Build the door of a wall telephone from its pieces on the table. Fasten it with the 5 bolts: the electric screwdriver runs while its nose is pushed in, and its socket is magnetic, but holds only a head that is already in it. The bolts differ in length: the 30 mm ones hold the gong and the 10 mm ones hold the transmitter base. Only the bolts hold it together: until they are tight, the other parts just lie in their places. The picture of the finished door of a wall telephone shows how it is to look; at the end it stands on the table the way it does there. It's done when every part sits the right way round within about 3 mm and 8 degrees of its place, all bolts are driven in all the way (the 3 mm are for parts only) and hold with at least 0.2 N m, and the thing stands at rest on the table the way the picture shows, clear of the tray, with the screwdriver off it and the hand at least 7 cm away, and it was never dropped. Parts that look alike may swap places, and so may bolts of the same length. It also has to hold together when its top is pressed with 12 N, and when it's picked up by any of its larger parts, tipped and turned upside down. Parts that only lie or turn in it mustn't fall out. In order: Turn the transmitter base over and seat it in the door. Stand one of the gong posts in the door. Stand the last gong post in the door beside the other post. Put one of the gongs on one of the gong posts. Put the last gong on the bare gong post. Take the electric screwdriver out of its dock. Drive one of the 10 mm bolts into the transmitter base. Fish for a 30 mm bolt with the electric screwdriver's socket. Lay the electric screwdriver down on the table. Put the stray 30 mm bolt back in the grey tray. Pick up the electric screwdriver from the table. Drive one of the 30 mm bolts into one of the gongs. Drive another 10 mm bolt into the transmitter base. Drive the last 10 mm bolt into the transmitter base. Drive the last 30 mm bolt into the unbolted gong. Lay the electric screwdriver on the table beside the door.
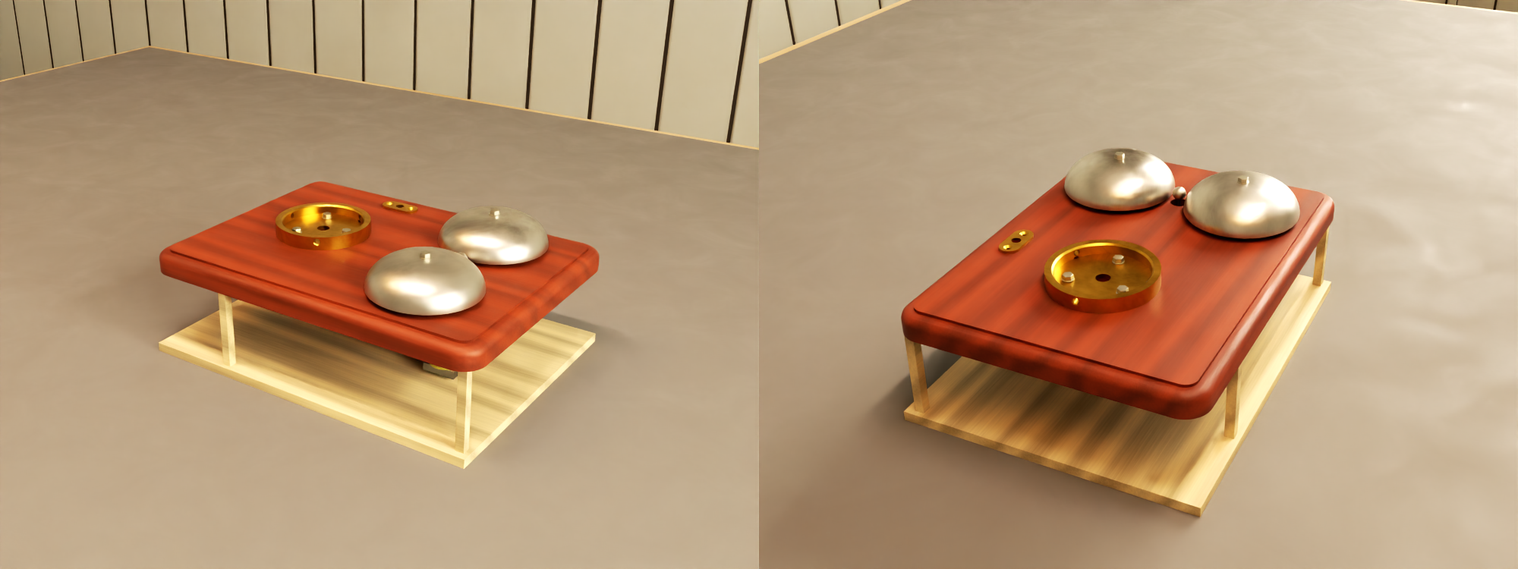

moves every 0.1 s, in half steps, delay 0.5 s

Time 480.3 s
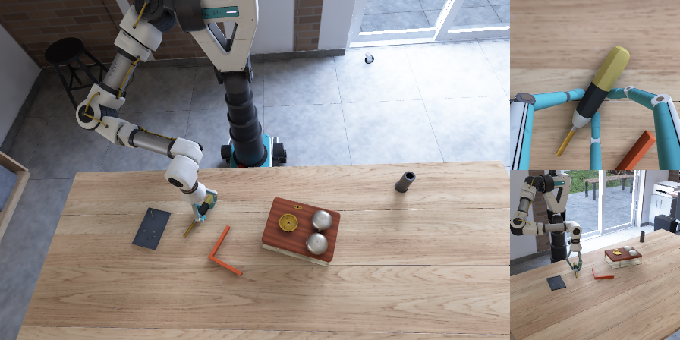C560 R427758355500600498586500449037t500476699i521514699m479514699e354677409

Rt500506498i494494498m505494498
Rt500515496i483487494m517488495
Rt500526491i470480487m530480488
Rt500531488i465476483m535477484
Rt500533488i467477483m533478483
Ri472478485m527478485
R502496501
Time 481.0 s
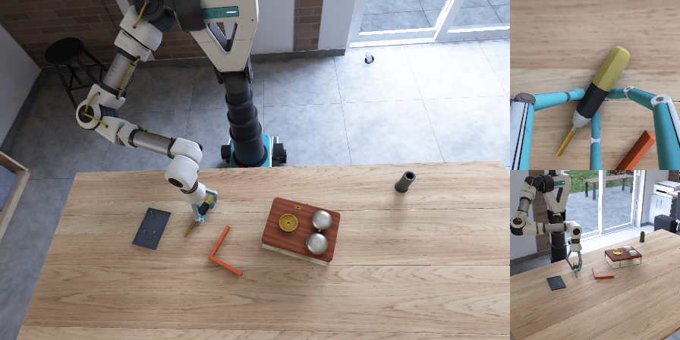C560 R427758355500600498586500449037t500476699i521514699m479514699e354677409

Ri478479487m521478487
hold
Ri479478488m520478488
hold
